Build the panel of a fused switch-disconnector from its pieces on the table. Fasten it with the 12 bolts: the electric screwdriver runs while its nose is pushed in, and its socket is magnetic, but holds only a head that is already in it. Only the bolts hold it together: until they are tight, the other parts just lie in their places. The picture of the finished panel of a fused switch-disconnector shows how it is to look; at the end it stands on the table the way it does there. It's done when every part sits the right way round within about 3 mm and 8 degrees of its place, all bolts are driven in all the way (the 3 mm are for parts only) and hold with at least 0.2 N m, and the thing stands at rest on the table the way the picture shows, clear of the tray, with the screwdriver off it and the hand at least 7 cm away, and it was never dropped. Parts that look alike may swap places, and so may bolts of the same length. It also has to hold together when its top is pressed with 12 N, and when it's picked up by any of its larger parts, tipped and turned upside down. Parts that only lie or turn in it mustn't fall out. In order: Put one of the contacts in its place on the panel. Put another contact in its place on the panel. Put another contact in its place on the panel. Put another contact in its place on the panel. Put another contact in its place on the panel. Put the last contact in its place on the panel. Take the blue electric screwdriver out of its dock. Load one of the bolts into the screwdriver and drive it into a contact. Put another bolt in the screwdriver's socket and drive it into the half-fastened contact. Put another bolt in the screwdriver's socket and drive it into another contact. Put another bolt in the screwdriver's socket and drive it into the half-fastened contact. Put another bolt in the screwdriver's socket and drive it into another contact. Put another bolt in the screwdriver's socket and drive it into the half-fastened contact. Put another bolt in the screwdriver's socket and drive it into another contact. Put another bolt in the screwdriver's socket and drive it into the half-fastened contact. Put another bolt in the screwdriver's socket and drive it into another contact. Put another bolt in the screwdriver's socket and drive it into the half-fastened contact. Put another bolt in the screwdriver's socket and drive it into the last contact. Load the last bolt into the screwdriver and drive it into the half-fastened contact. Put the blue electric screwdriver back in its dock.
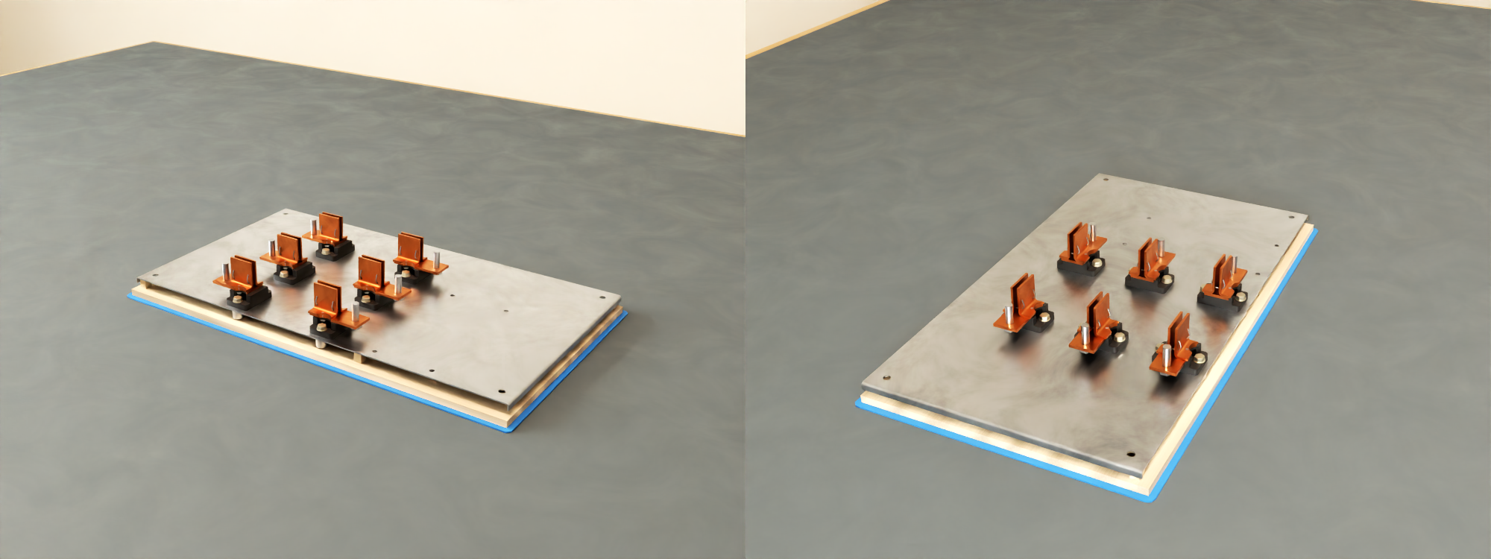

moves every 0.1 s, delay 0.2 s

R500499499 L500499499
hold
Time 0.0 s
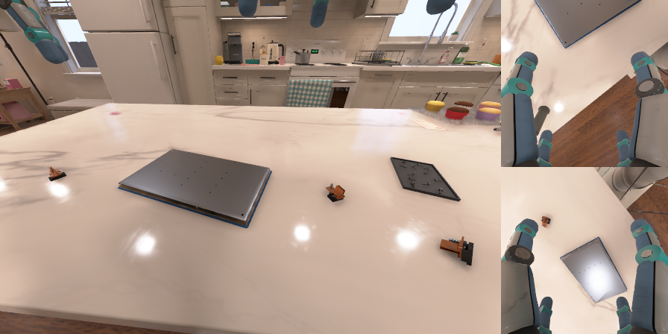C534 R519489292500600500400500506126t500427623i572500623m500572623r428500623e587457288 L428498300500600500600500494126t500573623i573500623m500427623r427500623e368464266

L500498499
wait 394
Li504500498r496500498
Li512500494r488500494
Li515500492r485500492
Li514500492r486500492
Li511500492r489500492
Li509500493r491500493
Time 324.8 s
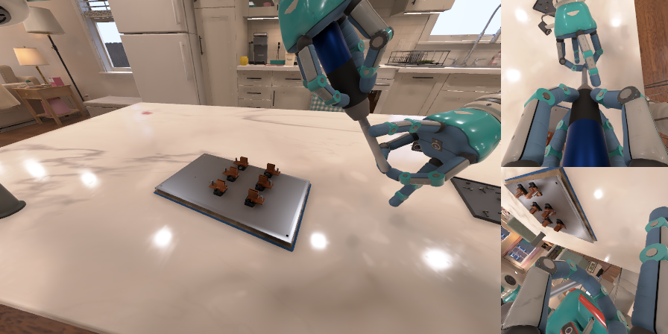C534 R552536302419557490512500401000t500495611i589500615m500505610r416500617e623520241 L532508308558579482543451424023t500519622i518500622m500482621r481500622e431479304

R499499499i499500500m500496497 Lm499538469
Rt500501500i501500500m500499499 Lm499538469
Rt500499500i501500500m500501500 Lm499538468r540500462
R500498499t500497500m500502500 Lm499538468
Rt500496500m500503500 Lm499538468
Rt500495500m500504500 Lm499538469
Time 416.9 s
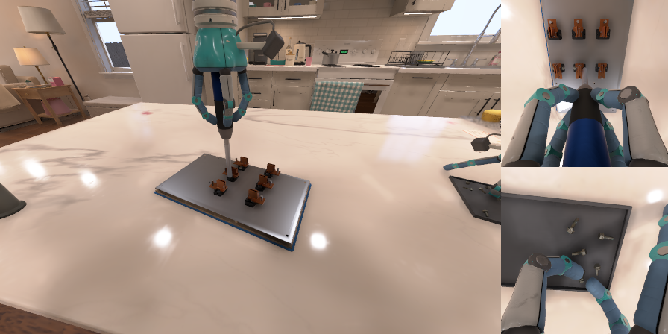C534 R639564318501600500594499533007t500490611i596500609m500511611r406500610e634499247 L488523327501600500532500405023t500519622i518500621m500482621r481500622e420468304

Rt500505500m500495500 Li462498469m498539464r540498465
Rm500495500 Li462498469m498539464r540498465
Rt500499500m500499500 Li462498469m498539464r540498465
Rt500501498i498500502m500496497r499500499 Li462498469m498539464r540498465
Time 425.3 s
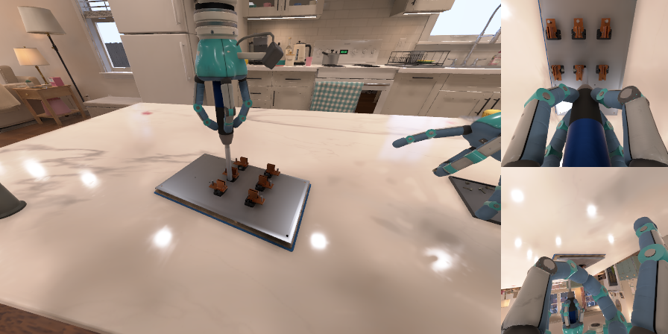C534 R578541307428569493456446428000t500496610i575500622m500506611r425500622e627516240 L488526327501600500533500405023t500519622i518500622m500482621r481500621e420470304

R483497496524478509500 Li462498469m498539465r540499465
R481496496522481508500 Li462498469m498539465r540499465
R479496496519485506500 Li462498469m498539465r540499465
R478495496515488505500 Li462498469m498539465r540499465
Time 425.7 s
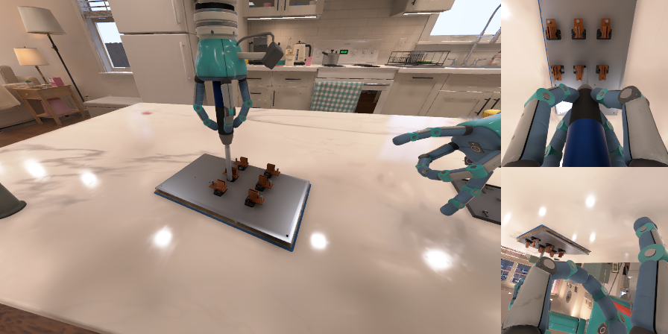C534 R571540306422562491491474404000t500496610i575500622m500506611r425500622e623521240 L488526327501600500533500405023t500519622i518500622m500482621r481500621e420470304

R478495496511490504500 Li462498469m498539465r540499465
R477494496509493503500 Li462498469m498539465r540499465
R479494496506496502500 Li462498469m498539465r540499465
R481494496503498501500 Li462498469m498539465r540499465
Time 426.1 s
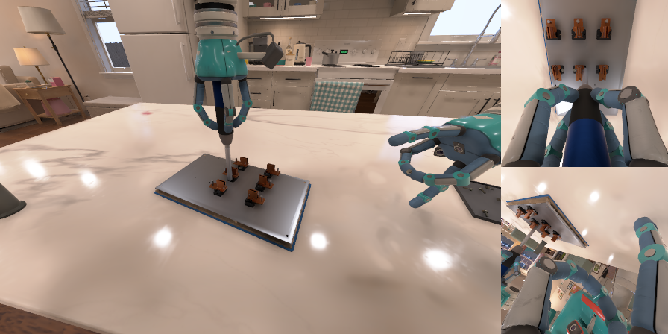C534 R562539304419558490509495401000t500496610i575500622m500506611r425500622e619524240 L488526327501600500533500405023t500519622i518500622m500482621r481500621e420470304

R484495496501499501500 Li462499469m498539465r540499465
R488496497 Li462499469m498539465r540499465
R491497497 Li462499469m498539465r540499465
R494497498 Li462499469m498539465r540499465
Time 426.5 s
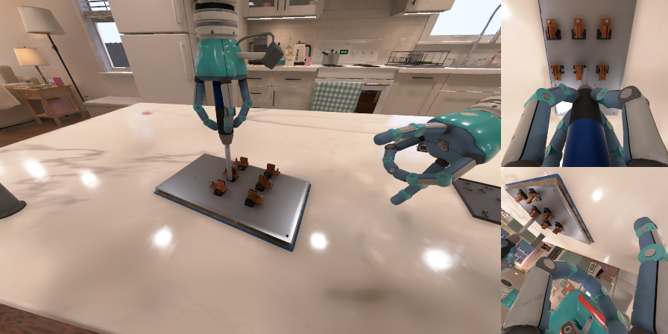C534 R553537302419557490512500401000t500496610i575500622m500506611r425500622e617526241 L488526327501600500533500405023t500519622i518500622m500482621r481500621e420470304

R497498499 Li462499469m498539465r540499465
R499498500 Li462499469m498539465r540499465
R499498500 Li462499469m498539465r540499465
Li462499469m498539465r540499465
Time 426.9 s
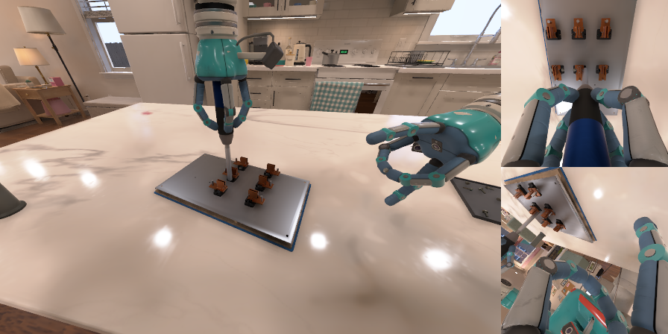C534 R552537302419557490512499401000t500496610i575500622m500506611r425500622e617526241 L488526327501600500533500405023t500519622i518500622m500482621r481500621e420470304

Li462499469m498539465r540499465
Li462499469m498539465r540499465
Li462499469m498539465r540499465
Li462499469m498539465r540499465
Li462499469m498539465r540499465
Li462499469m498539465r540499465
Li462499469m498539465r540499465
Li462499469m498539465r540499465
Li462499469m498539465r540499465
Li462499469m498539465r540499465
Li462499469m498539465r540499465
Li462499469m498539465r540499465
Li462499469m498539465r540499465
Li462499469m498539465r540499465
Li462499469m498539465r540499465
Li462499469m498539465r540499465
Li462499469m498539465r540499465
Li462499469m498539465r540499465
Li462499469m498539465r540499465
Li462499469m498539465r540499465
Li462499469m498539465r540499465
Li462499469m498539465r540499465
Li462499469m498539465r540499465
Li462499469m498539465r540499465
Li462499469m498539465r540499465
Li462499469m498539465r540499465
Li462499469m498539465r540499465
Li462499469m498539465r540499465
Li462499469m498539465r540499465
Rt500504497 Li462499469m498539465r540499465
Li462499469m498539465r540499465
Li462499469m498539465r540499465
Li462499469m498539465r540499465
Li462499469m498539465r540499465
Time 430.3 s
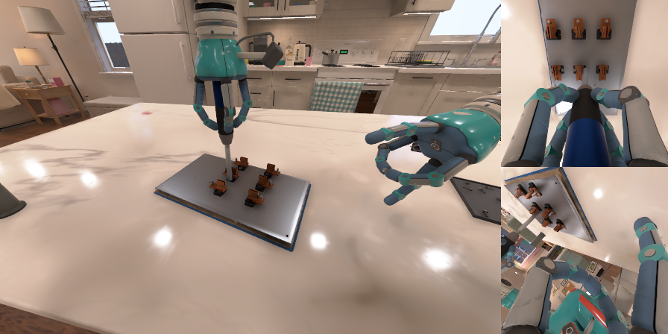C534 R552536302419557490512499401000t500496610i575500622m500506611r425500622e617526241 L488526327501600500533500405023t500519622i518500622m500482621r481500621e420470304

Li462499469m498539465r540499465
Li462499469m498539465r540499465
Li462499469m498539465r540499465
Li462499469m498539465r540499465
Li462499469m498539465r540499465
Li462499469m498539465r540499465
Lt500474483i463499471m498538467r539499467
L499504499t500486494i480499490m499522488r522499488
L499506499t500501500i499500500m500501500r501500500
L499506499499500500500t500502500i501500500m500499500r499500500
L499506499t500502500i502500501m500498501r498500501
Lt500488495i482500492m500517492r518500492
Lt500476487i467500478m500533479r533500479
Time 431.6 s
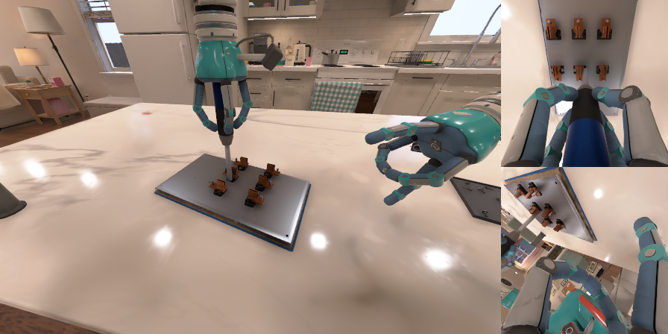C534 R552536302419557490512500401000t500496610i575500622m500506611r425500622e617526241 L488526327501600500533500405028t500522622i520500622m500480622r478500622e420470304

Lt500470480i460500465m500540466r541500466
hold
Li461500466r539500467
hold
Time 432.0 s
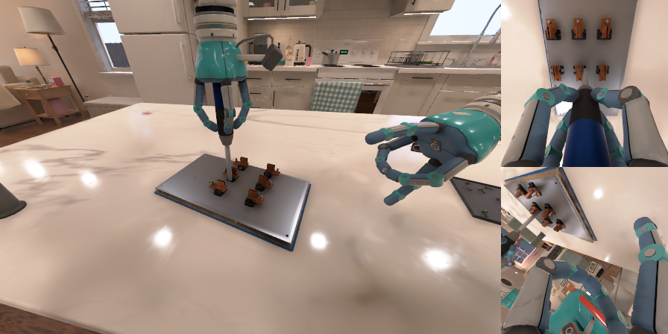C534 R552536302419557490512499401000t500496610i575500622m500506611r425500622e617526241 L488526327501600500533500405023t500519622i518500622m500482622r481500622e420471304

hold
hold
L499503499
L499500499
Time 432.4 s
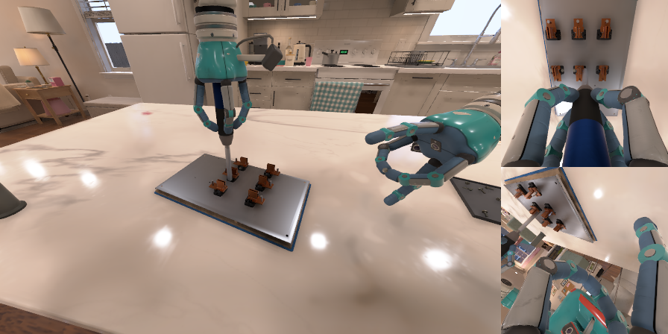C534 R552536302419557490512499401000t500496610i575500622m500506611r425500622e617526241 L488526327501600500533500405023t500519621i518500622m500482621r481500622e420471304

L500493499
L501485498500499500500
L506476497499497497500
L513468495497495493500
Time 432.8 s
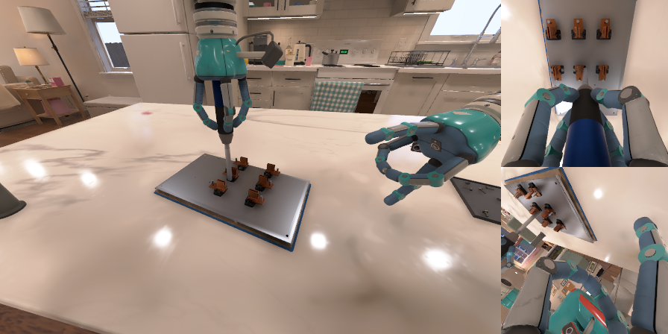C534 R552537302419557490512499401000t500496610i575500622m500506611r425500622e617526241 L488525327501600499533499406023t500519622i518500622m500482622r481500622e420469304

L520469493496492490500
L526473493494489487500
L533475492492487483500
L538477490490485481500
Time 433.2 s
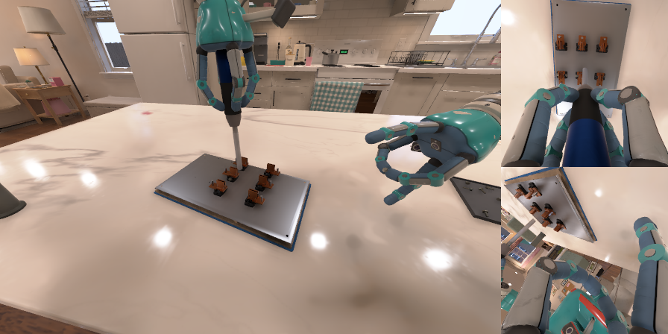C534 R552536302419557490512499401000t500496610i575500622m500506611r425500622e617526241 L495514325512599496541491409023t500519622i518500622m500482622r481500622e421466304

L540478489489484480500
L540479488488485481500
L534484486489487484500
L527489485491490488500
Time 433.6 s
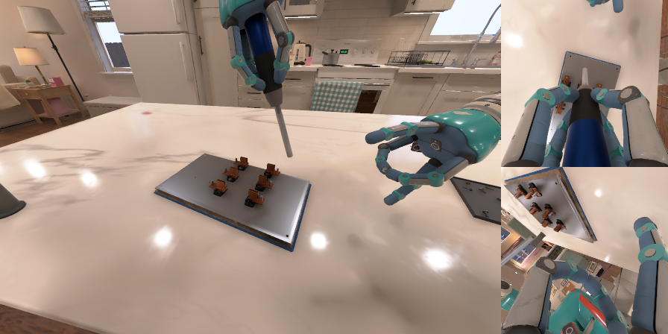C534 R552536302419557490512499401000t500496610i575500622m500506611r425500622e617526241 L515503320544588485554461426023t500519622i518500622m500482622r481500622e424470305

L521494483494494491500
L516498481496497494500
L510501482498498497500
L506502486500499499500t500472481
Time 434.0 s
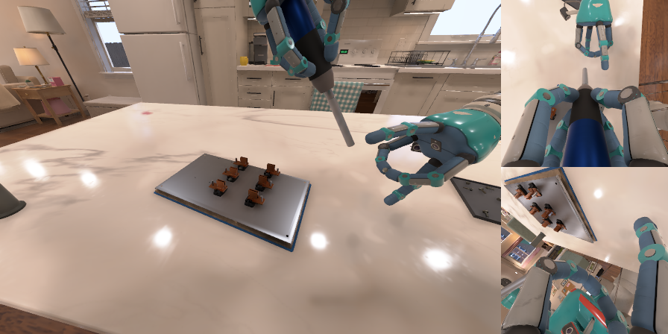C534 R552536302419557490512499401000t500496610i575500622m500506611r425500622e617526241 L524501314557580482555447436023t500519622i517500622m500482622r481500622e426475304

R500498499 L503501491
L501500494
L500499496
hold
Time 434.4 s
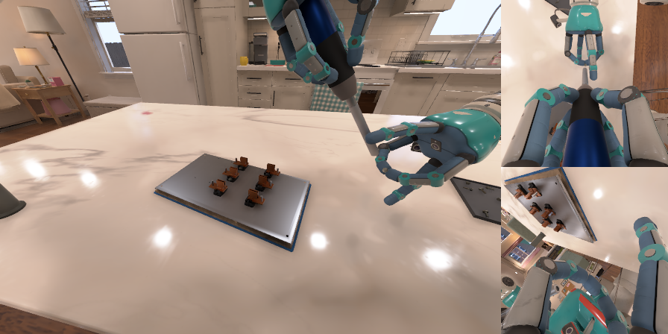C534 R552536302419557490512499401000t500496610i575500622m500506611r425500622e617526241 L527502309559579482555445437023t500519622i517500622m500482622r481500622e426476304

L500498499
hold
Rm500492493
hold
hold
